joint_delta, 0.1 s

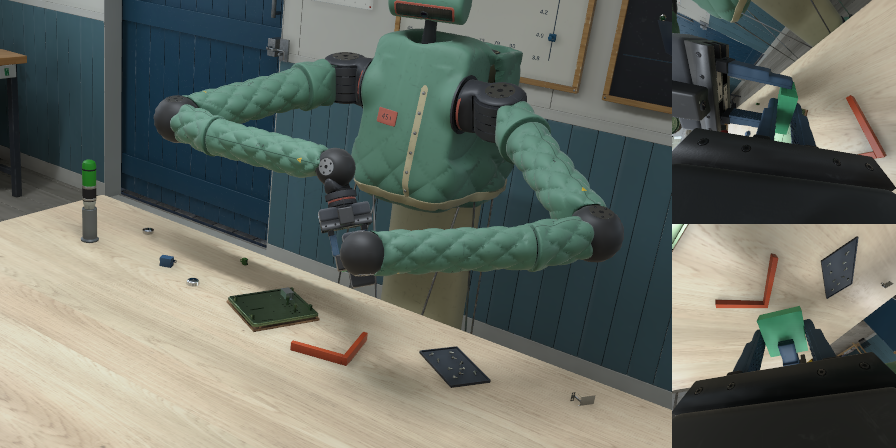R joints 81 21 -90 113 66 -63 57, 657 203 196, 21 47 -85, -66 72 23, 53. L joints 70 50 -78 95 137 -99 7, 672 217 198, -72 -51 -48, 23 48 -85, 19. Torso joints 668. Base. Camera 2083 1066 898, -79 -51 -35, -57 82 9

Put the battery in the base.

R500500500500500500500493 L500499500499501500500510 B500500500
